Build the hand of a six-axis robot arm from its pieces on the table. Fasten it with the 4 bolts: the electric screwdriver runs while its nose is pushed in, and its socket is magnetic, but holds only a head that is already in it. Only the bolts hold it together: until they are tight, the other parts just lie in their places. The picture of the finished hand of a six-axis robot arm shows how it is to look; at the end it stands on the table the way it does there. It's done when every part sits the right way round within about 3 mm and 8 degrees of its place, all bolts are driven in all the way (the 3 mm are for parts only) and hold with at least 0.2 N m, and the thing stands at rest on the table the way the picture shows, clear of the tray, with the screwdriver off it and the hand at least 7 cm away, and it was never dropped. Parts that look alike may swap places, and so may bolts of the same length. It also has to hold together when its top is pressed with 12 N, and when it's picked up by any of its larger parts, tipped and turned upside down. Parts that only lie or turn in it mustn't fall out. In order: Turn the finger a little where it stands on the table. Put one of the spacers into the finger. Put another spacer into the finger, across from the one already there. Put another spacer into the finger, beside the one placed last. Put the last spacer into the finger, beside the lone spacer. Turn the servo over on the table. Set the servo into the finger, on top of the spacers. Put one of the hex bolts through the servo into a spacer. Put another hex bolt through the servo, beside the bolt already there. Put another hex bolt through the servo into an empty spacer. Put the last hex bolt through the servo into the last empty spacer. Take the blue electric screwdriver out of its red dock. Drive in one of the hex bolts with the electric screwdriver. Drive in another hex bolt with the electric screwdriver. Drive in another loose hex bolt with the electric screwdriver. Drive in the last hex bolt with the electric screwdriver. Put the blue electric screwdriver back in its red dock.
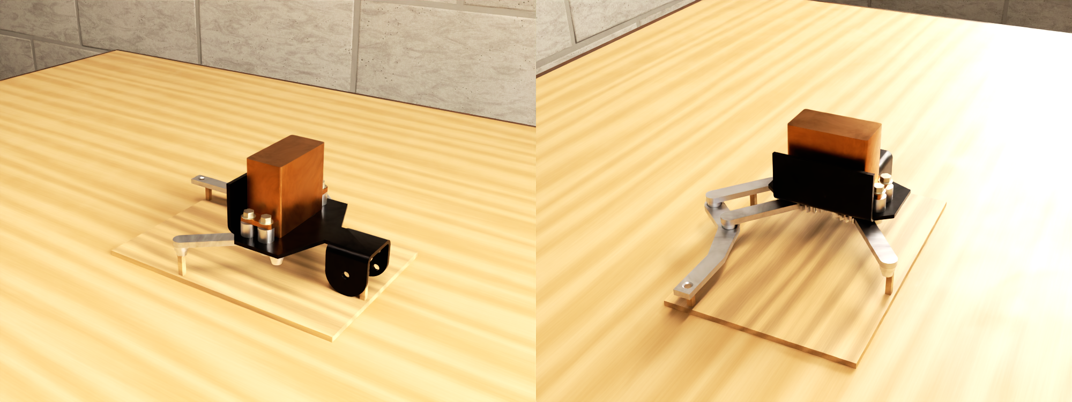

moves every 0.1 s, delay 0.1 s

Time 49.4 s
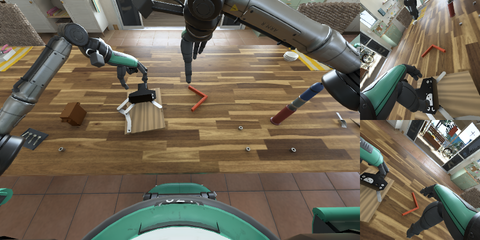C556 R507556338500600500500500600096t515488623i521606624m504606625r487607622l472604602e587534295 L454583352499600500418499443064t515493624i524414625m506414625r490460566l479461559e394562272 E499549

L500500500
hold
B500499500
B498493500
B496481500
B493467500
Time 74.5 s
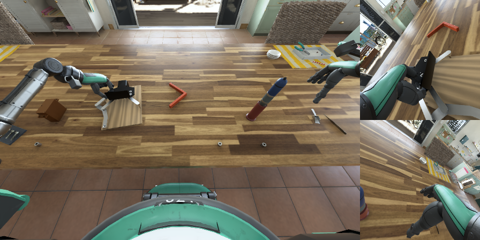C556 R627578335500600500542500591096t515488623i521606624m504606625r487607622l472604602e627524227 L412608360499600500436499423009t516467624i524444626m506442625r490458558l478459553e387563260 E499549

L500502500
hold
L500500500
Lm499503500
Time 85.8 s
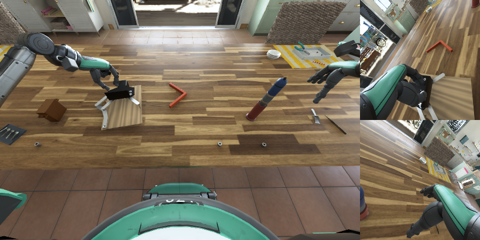C556 R627578335500600500542500591096t515488623i521606624m504606625r487607622l472604602e627524227 L430585351499600500436500423023t515472624i524435626m507434626r490460566l478461559e384559259 E499549

L548483479
L549486478
L550489477
L550491476
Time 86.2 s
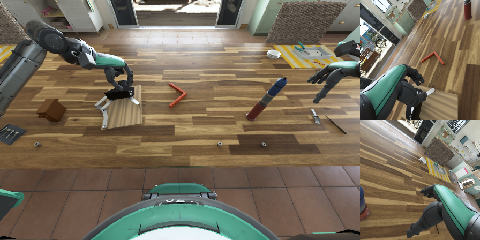C556 R627578335500600500542500591096t515488623i521606624m504606625r487607622l472604602e627524227 L449578343500600500436500423023t515472624i524435626m507434626r490460566l478461559e386560262 E499549

L551495477
L551498478
L551501478
L550502477
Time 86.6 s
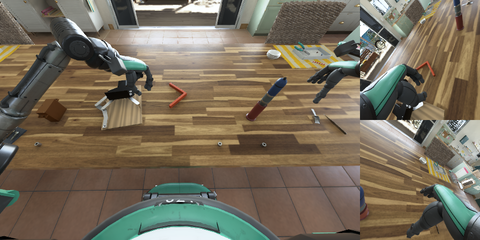C556 R627578335500600500542500591096t515488623i521606624m504606625r487607622l472604602e627524227 L470576333500600500436500423023t515472624i524435626m507434626r490460566l478461559e393564269 E499549

L550505477
L550507478
L551511478
L550512478i500499500
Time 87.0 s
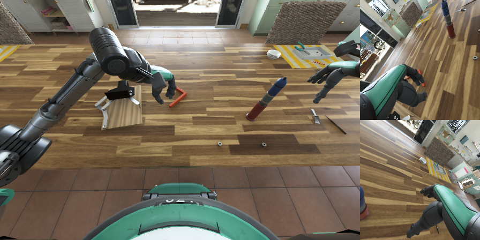C556 R627578335500600500542500591096t515488623i521606624m504606625r487607622l472604602e627524227 L490578324500600500436500423023t515472624i524435626m507434626r490460566l478461559e404568277 E499549

L548516478
L547518479t500501501i500499500m500499500
L546522479
L546523479t500502500i500499500e534510505
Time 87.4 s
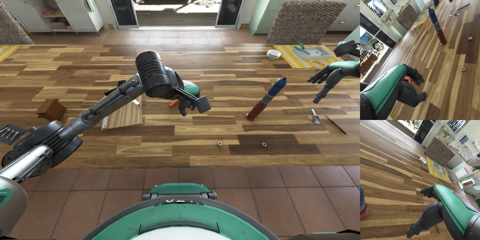C556 R627578335500600500542500591096t515488623i521606624m504606625r487607622l472604602e627524227 L510584315500600500436500423024t515473624i524434626m507433626r490460566l478461559e419574282 E499549

L545526479i500499500
L544527481i500498500m500499500
L543530481t500501500
L541531482t500501500i500498500m500498500
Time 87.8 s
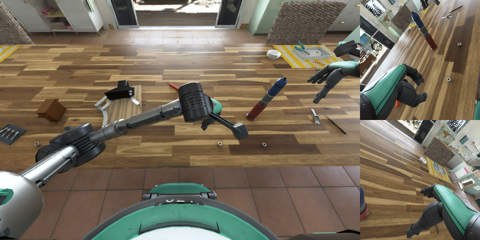C556 R627578335500600500542500591096t515488623i521606624m504606625r487607622l472604602e627524227 L528594307500600500436500423027t515474624i524432626m507433626r490460566l478461559e433578283 E499549

L536534483t500501500
L527535487
L515530493
L505523498
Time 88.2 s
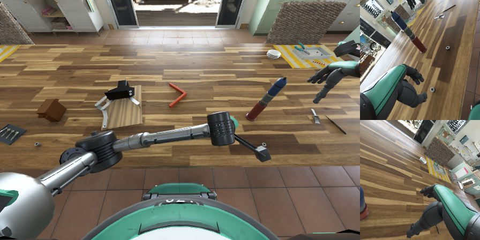C556 R627578335500600500542500591096t515488623i521606624m504606625r487607622l472604602e627524227 L543608300500600500436500423030t515475624i524430626m507431626r490460566l478461559e444583279 E499549

L500513500
hold
hold
hold
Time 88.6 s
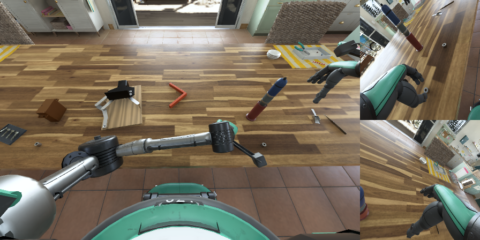C556 R627578335500600500542500591096t515488623i521606624m504606625r487607622l472604602e627524227 L544614299500600500436500423030t515475624i524430626m507431626r490460566l478461559e444584277 E499549

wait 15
L500501500
L499508500e497499501
L497515500
L497518500
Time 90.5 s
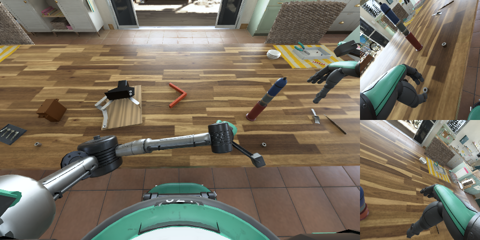C556 R627578335500600500542500591096t515488623i521606624m504606625r487607622l472604602e627524227 L544616299500600500436500423030t515475624i524430626m507431626r490460566l478461559e444584277 E499549

L499516500500501500500
L500509500
L500503499
hold
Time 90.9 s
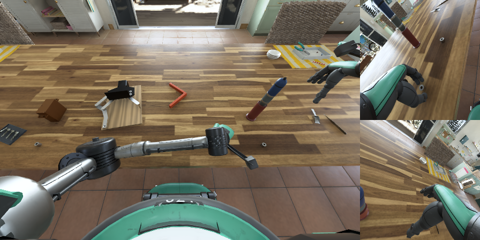C556 R627578335500600500542500591096t515488623i521606624m504606625r487607622l472604602e627524227 L544621299500600500435500424030t515475624i524430626m507431626r490460566l478461559e442585276 E499549

Lt500495500i500506500m500506500
hold
Lt500495500i500507500m500506500
Lt500496500i500507500m500506500
Lt500496500i500507500m500506500
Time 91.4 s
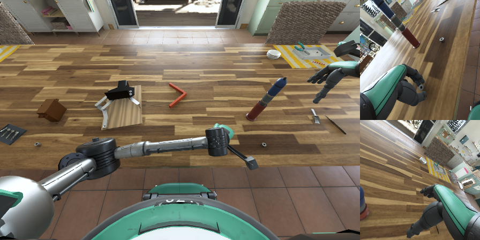C556 R627578335500600500542500591096t515488623i521606624m504606625r487607622l472604602e627524227 L544621299500600500435500424019t515471624i524437626m507437626r490460566l478461559e442585276 E499549

Lt500496500m500505499
Lt500498500
Lt500496499i499503499m499503499
Lt501493497i499504498m499503498r500500497l501500497
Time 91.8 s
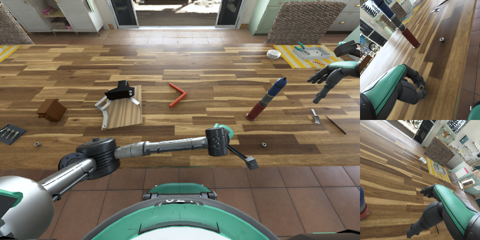C556 R627578335500600500542500591096t515488623i521606624m504606625r487607622l472604602e627524227 L544621299500600500435500424011t515468625i524442626m507442626r490460566l478461559e442585276 E499549

Lt501493498
Lt500492498i499505499m500504499r500500497
Lr500500497l500500498
Lr500500497l500500498
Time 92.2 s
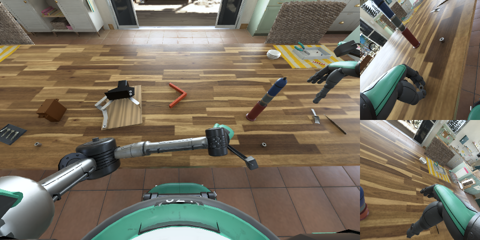C556 R627578335500600500542500591096t515488623i521606624m504606625r487607622l472604602e627524227 L544621299500600500435500424009t515467624i524443626m506442625r490460563l479461557e442585276 E499549

Ll500499498
Lt501493498r500499498l500499498
hold
Ll500499499
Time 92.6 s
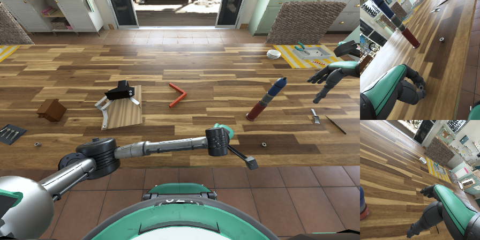C556 R627578335500600500542500591096t515488623i521606624m504606625r487607622l472604602e627524227 L544621299500600500435500424009t515467624i524444626m506442626r490460559l479460554e442585276 E499549

Lr499499499
hold
hold
Lt500493498
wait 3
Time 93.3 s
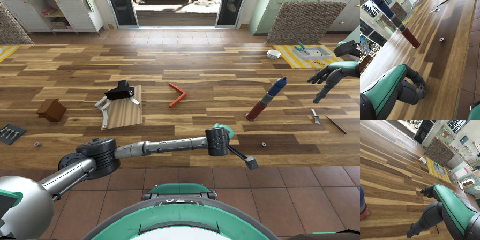C556 R627578335500600500542500591096t515488623i521606624m504606625r487607622l472604602e627524227 L544621299500600500435500424009t515467624i524444626m506442626r490459558l478459553e442585276 E499549

hold
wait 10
L500497500
L500488500
L497478502
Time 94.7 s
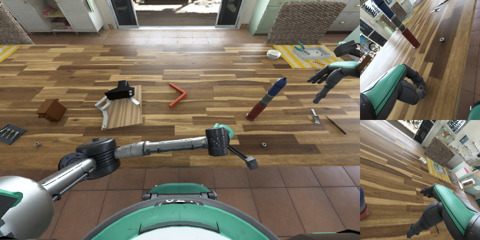C556 R627578335500600500542500591096t515488623i521606624m504606625r487607622l472604602e627524227 L544621299500600500435500424009t515467624i524444626m506442626r490459558l478459553e442585276 E499549

L488471508500502500500
L476471515500505501500
L465476522500508500500
L458484526500510500500
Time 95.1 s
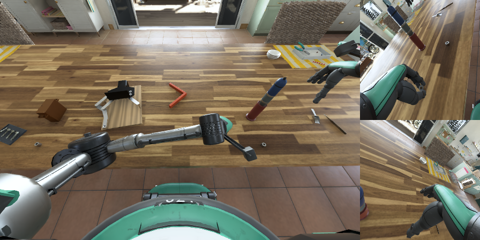C556 R627578335500600500542500591096t515488623i521606624m504606625r487607622l472604602e627524227 L537610303500600500432500427009t515467624i524444626m506442626r490459558l478459553e439582279 E499549

L454488527500511500500e452482503
L453490527500511500500
L453490527500511500500
L453491527500511500500
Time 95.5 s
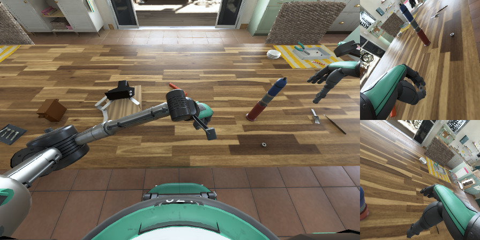C556 R627578335500600500542500591096t515488623i521606624m504606625r487607622l472604602e627524227 L519605314500600501422500438009t515467624i524444626m506442626r490459558l478459553e421576281 E499549

L453491528499510500500
L452491528499510500500
L453490528500510500500
L453490528500511500500
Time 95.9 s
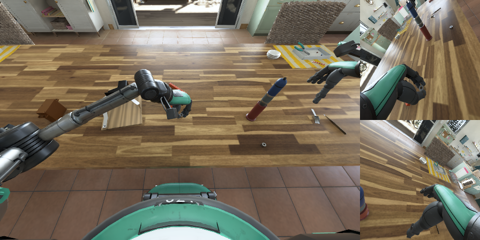C556 R627578335500600500542500591096t515488623i521606624m504606625r487607622l472604602e627524227 L500601326500600500413500450009t515467624i524444626m506442626r490459558l478459553e405568278 E499549

L453490528500511500500
L453490528500511500500
L454491528500511501500
L454491527500511501500
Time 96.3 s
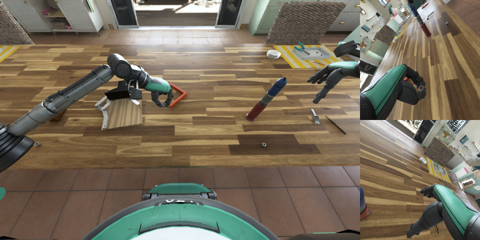C556 R627578335500600500542500591096t515488623i521606624m504606625r487607622l472604602e627524227 L481597337500600501407500464009t515467624i524444626m506442626r490459558l478459553e397562275 E499549

L454491527500510500500
L454491527500510500500
L454491528500511500500
L454490528500511501500
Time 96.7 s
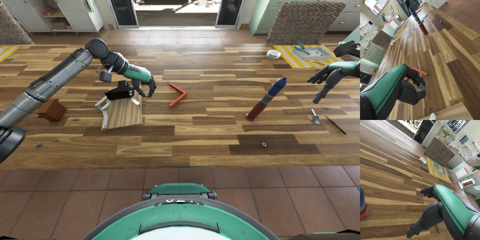C556 R627578335500600500542500591096t515488623i521606624m504606625r487607622l472604602e627524227 L462594349500600500402500478009t515467624i524444626m506442626r490459558l478459553e395558276 E499549

L455491528500511501500
L457494527500510501500
L459501525500510501500
L466511519500508501500
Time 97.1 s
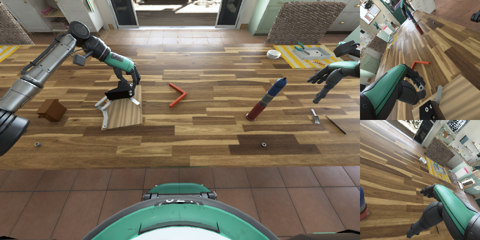C556 R627578335500600500542500591096t515488623i521606624m504606625r487607622l472604602e627524227 L444591360500600500400500493009t515467624i524444626m506442626r490459558l478459553e399554281 E499549

L478522512500505501500
L489529505500502501500
L496528502
L499520500
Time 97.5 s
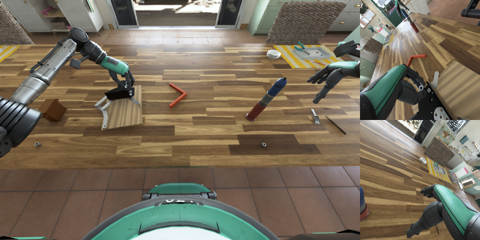C556 R627578335500600500542500591096t515488623i521606624m504606625r487607622l472604602e627524227 L436600364500600499400500500009t515467624i524444626m506442626r490459558l478459553e404553286 E499549

L501510500e500500500
hold
hold
hold
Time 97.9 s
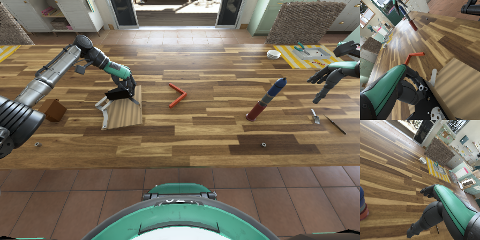C556 R627578335500600500542500591096t515488623i521606624m504606625r487607622l472604602e627524227 L436604364499600500400499500009t515467624i524444626m506442626r490459558l478459553e405554286 E499549

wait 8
Lm500505498
hold
hold
Lm500504498
hold
hold
hold
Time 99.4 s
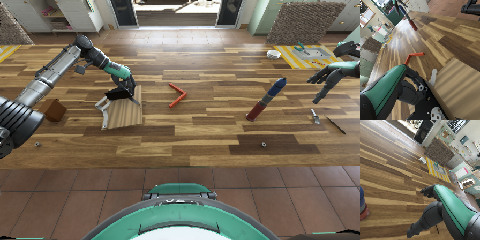C556 R627578335500600500542500591096t515488623i521606624m504606625r487607622l472604602e627524227 L436604364499600500400499499009t515467624i524444626m506443626r490459558l478459553e405554286 E499549

hold
L500500500
L500502500
L501505499
L502506498
L502505498
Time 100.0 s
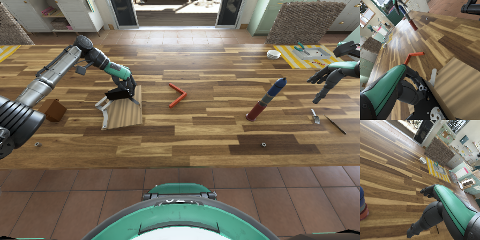C556 R627578335500600500542500591096t515488623i521606624m504606625r487607622l472604602e627524227 L436605364499600500400499499009t515467624i524444626m506443626r490459558l478459553e405554286 E499549

L501504499
L500504500
L500503500
L501502500
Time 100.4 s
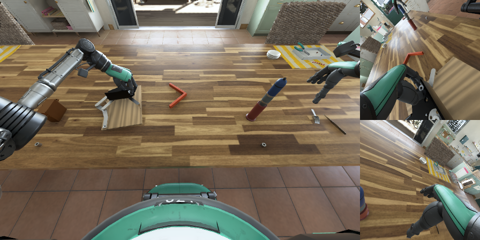C556 R627578335500600500542500591096t515488623i521606624m504606625r487607622l472604602e627524227 L437607364499600500400499499009t515467624i524444626m506443626r490459558l478459553e405555286 E499549

L501502500
hold
hold
hold
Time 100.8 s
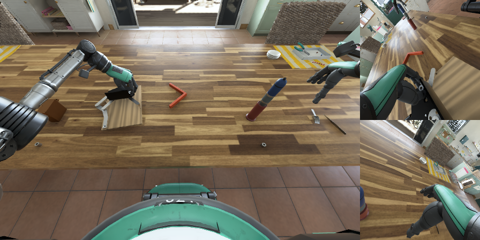C556 R627578335500600500542500591096t515488623i521606624m504606625r487607622l472604602e627524227 L437608364499600500400499499009t515467624i523444626m506443626r490459558l478459553e405555286 E499549

hold
hold
hold
hold
hold
Lt501493498
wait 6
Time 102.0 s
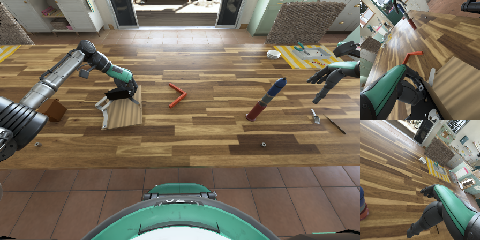C556 R627578335500600500542500591096t515488623i521606624m504606625r487607622l472604602e627524227 L437608364499600500400499499009t515468624i523444626m506443626r490459558l478459553e405555286 E499549

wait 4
Lt501495499i500503499m500503499
Lt500498500i500501500m500501500
Lt500501500i500499500m500499500
Lt500501500i499498500m500499500
Lt500502500i499498500m500498500
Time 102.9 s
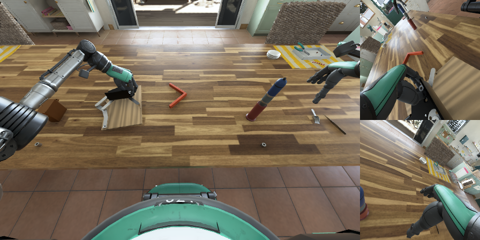C556 R627578335500600500542500591096t515488623i521606624m504606625r487607622l472604602e627524227 L437608364499600500400499499012t515469625i524444626m507442626r490459558l478459553e405555286 E499549

Lt500502500i500497500m500497500
Lt500505500i500493500m500493500r500500502l500501501
Lt500503500i500492500r500500503l500500502
Lt500501500r500501505l500501504
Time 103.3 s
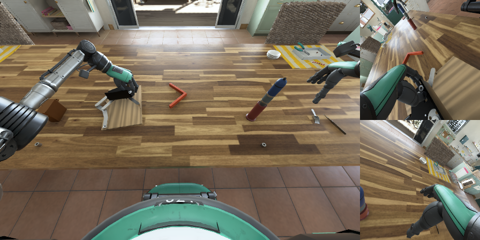C556 R627578335500600500542500591096t515488623i521606624m504606625r487607622l472604602e627524227 L437608364499600500400499499021t515473625i523438626m507436626r490459559l478459554e405556286 E499549

Lt500499500r500501505l500501504
Ll500501504
Lr500500502
hold
hold
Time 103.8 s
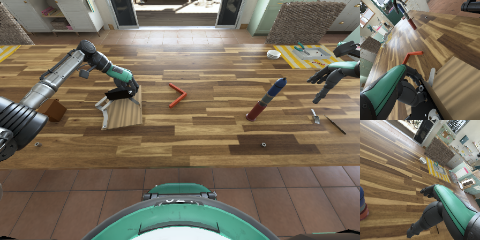C556 R627578335500600500542500591096t515488623i521606624m504606625r487607622l472604602e627524227 L437608364499600500400499499024t515472625i523434626m507434626r490459565l478461559e405556286 E499549

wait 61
Rr500499500
Ri501500500m501500500r500480501l501492504
Ri502500500m502500500r501448487l503463506
Ri502500500r502439457l507440486
Rr502461448l506449460
Rr502489463l506477456
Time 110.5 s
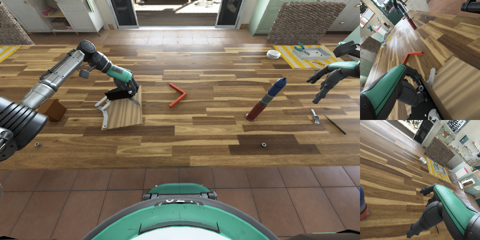C556 R627578335500600500542500591096t515488623i523605624m506606625r489551604l473561606e627524227 L437608364499600500400499499024t515472625i523434626m507434626r490459565l478461559e405555286 E499549

Rr501499489l501497473
Rr500500498l500500492
Rr500500498l500500498
Rr500501497l500500498
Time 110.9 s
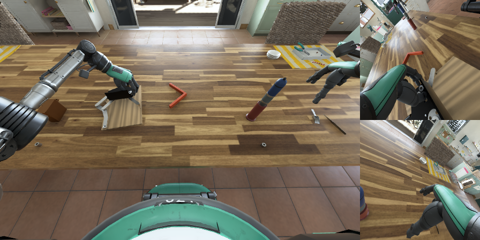C556 R627578335500600500542500591096t515488623i523606624m506606625r490540569l479539562e627524227 L437608364499600500400499499024t515472625i523434626m507434626r490459565l478461559e405555286 E499549

Rr500500498
Rr500500499
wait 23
Rt500502500i500495501m500498500 L500499499
R496503496500503500500t500505501m500495500 L500492499
R491506490500507500500t500506501i500495501m500494500 L500483499
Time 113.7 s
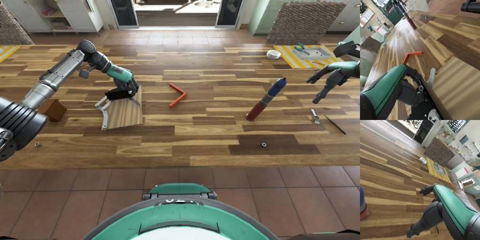C556 R627578335500600500542500591096t515489623i523602625m506605625r490540566l479539560e627524227 L437608364499600500400499499024t515472625i523434626m507434626r490459565l478461559e405556286 E499549

R487510485500510500500t500507501i501495500m500495500 L499470498500499500500
R484511484500512500500t500507500i501494500m500494500 L498461495500496500500
R484512483500513500500t500510500i500490500m500490500 L496462484500487500500
R484512483500513500500t500503500i500499500m500499500 L494470470500478500500
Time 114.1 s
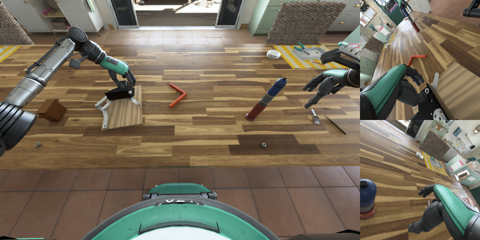C556 R621582329500600500555500584082t515499624i524595625m506597625r490540566l479539560e627523225 L437595363499600500400499495024t515472625i523434626m507434626r490459565l478461559e402553285 E499549

R483513482500513500500t500511501i500494500m500494500r500500498l500500498 L492476459500472499500e449494446
R481513481500513500500t501521499i499490500m500490499r500500497l500500497 L492477456500469499500
R479516478500516500500t501525498i499487500m500486499r500500497l501500497 L493478456499469499500
R477517475499518500500t502527495i499484499m500484498r500500497l501501497 L494478458499470499500
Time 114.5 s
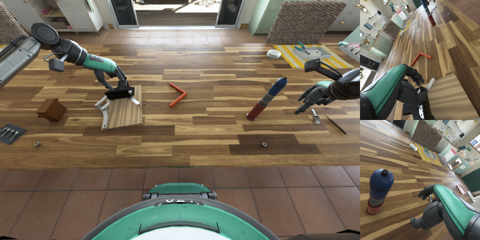C556 R614587322500600501569499572053t516517624i523584626m506586625r490540564l479539558e627522224 L434585347498600501410499457024t515472625i523434626m507434626r490459565l478461559e384550265 E499549

R473521472499521500500t501520495i500484498m500485498r500500497 L495482464500475499500
R470524468499524500500t501520494i499483497m500484497r500500497l500500498 L496486474500481499500
R467527467500525500500t501515495i499486497m500486497r500500497l500500498 L498492485499489499500
R467528467500525500500t500509497i500490498m500490498r500500497l500500498
